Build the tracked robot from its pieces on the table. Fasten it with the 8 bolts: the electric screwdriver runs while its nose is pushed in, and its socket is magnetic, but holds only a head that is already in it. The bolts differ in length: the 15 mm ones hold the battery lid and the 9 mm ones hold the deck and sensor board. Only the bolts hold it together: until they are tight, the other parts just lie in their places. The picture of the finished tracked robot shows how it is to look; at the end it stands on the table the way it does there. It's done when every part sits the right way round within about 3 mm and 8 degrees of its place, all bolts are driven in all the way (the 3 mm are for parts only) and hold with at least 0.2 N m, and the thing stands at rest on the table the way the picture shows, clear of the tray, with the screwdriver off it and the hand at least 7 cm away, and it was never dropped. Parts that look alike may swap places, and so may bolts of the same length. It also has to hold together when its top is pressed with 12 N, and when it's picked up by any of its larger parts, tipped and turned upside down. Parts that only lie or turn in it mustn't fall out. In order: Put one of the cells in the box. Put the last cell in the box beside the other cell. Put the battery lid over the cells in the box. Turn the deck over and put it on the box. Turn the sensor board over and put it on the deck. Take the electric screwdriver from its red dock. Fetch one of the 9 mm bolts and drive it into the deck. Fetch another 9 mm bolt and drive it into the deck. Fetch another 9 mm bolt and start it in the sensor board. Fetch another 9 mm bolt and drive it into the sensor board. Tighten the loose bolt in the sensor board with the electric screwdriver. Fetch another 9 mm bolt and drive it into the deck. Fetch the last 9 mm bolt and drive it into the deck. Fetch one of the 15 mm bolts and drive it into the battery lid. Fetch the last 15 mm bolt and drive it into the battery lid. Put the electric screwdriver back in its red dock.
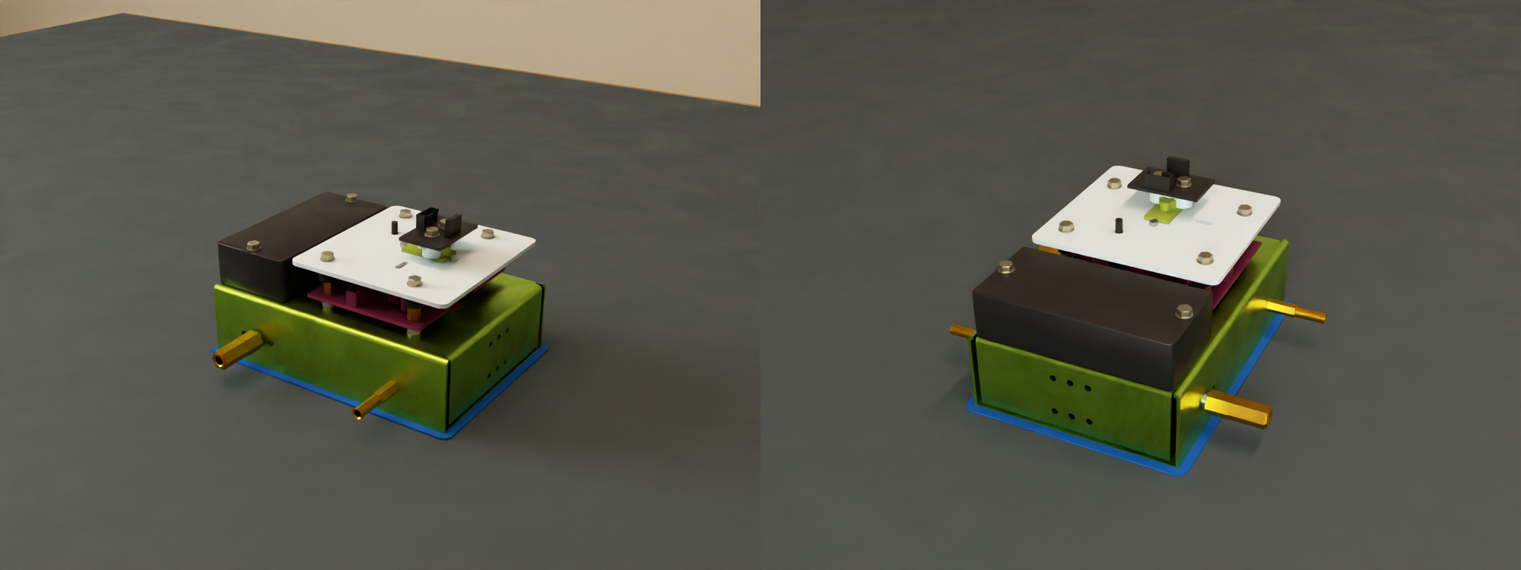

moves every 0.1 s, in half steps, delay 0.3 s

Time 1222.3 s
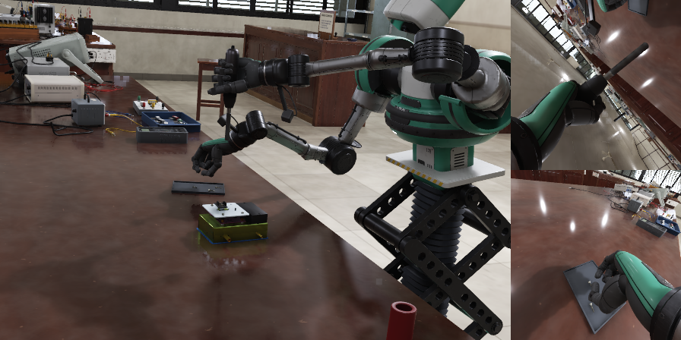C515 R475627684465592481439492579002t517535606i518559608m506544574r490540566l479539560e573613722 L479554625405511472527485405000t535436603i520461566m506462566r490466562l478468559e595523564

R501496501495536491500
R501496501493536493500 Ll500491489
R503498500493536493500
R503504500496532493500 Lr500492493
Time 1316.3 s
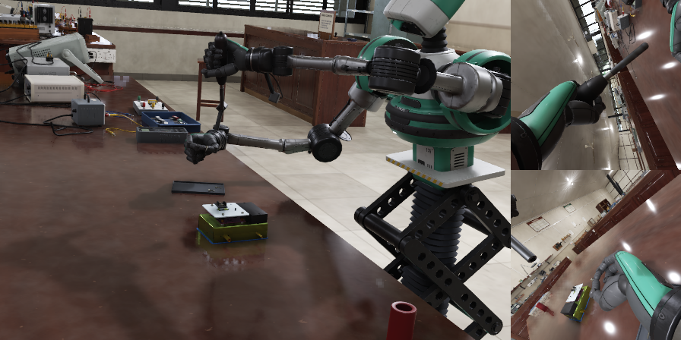C515 R480603665536505407407492464000t518540606i519553607m507544568r490541559l479540554e568608735 L472549658406526479527523407000t535436603i520461566m506462566r490466562l478468559e578534581

R515480475479506486500
R512474469486504491500
R511474468493502495500 Lr499492492
R510478472
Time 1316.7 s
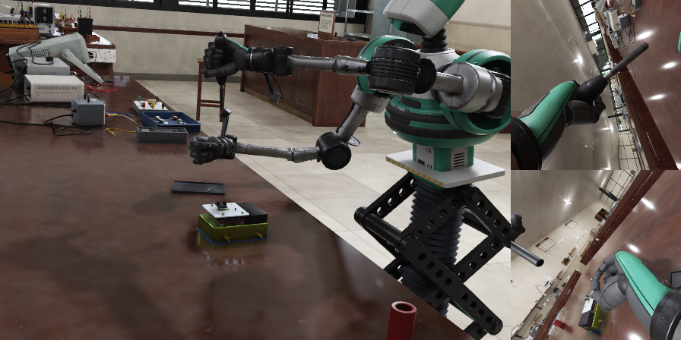C515 R483599660528481406404498472000t517540606i519553608m507544568r490541559l479540554e575613730 L472549658406526479527523407000t535436603i520461566m506462566r490466562l478468559e578534581

R506486483 Lm499493493
Lr500492493
R501498499 Ll501490489
hold
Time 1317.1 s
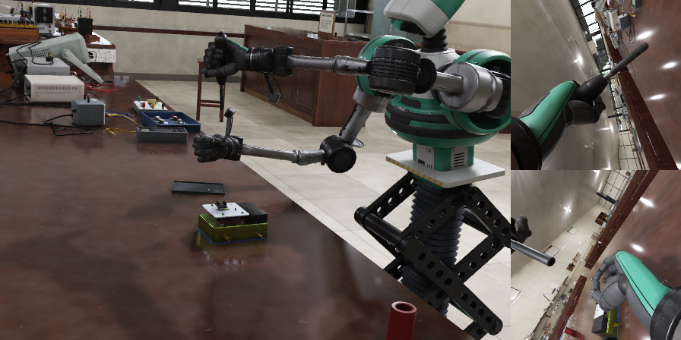C515 R485594655526476407404500473000t517540606i519553608m507544568r490541559l479540554e577614728 L472549658406526479527523407000t535436603i520461566m506462566r490466562l478468559e578534581

hold
hold
Lr499492493
Ll499491489
Lm500492494
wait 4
Ri501497498
hold
Rt500502500 Lr498492493
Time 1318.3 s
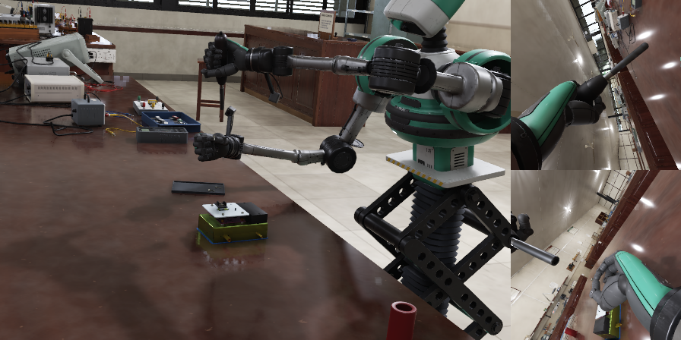C515 R485594654526476407404500473000t517540606i519553608m507544568r490541559l479540554e577614727 L472549658406526479527523407000t535436603i520461566m505462566r491466562l478468559e578534581

hold
hold
Rt500502499
hold
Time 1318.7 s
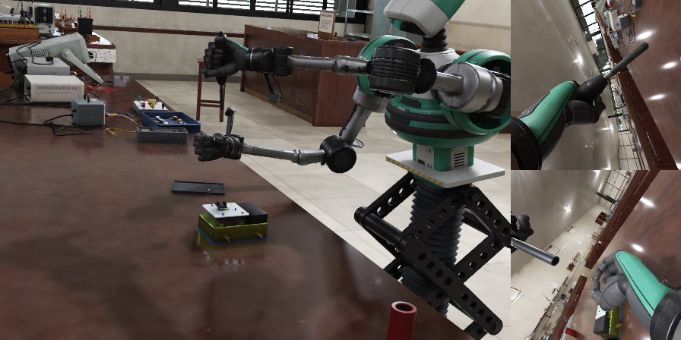C515 R485594654526476407404500473000t517540606i520553608m507544568r490541559l479540554e577614727 L472549658406526479527523407000t535436603i520461566m505462566r490466562l478468559e578534581

hold
hold
Lr499492493
Ri500498499
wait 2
Lr500492492
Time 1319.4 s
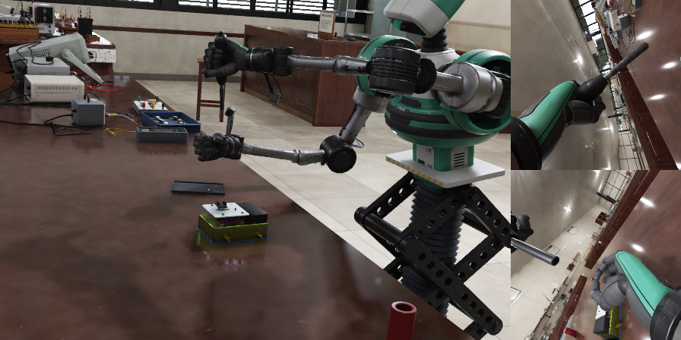C515 R485594654526476407404500473000t517540607i520553608m507544568r490541559l479540554e577614727 L472549658406526479527523407000t535436603i520461566m505462566r490466562l478468559e578534581

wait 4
L500498497494500500500
L499500490484500501500r499492493
L496500484476500500500
L496498481470500503500l499491488
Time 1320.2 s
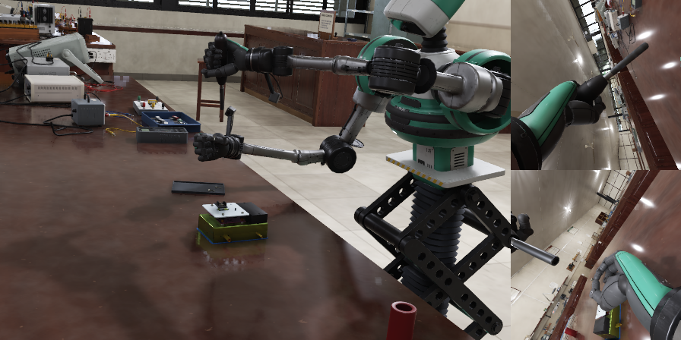C515 R485594654526476407404500473000t517540607i519553608m507544568r490541559l479540554e577614727 L472549658406526479527523407000t535436603i520461566m505462566r491466562l478468559e579533581

L495498480467502503500e510452510
Re501500501 L497500479466502502500
L498500480470500503500e509458513
Re501514504 L498522483476498500500
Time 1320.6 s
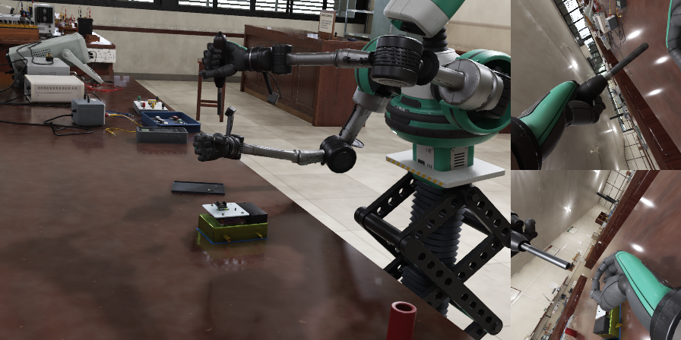C515 R485594654526476407404500473000t517540607i519553608m507544568r490541559l479540554e577614727 L471549655405520475527508404000t535436603i520461566m505462566r491466562l478468559e579528582

L495512488484498501500l500491488
L502510496
L507528499
Rt501503498
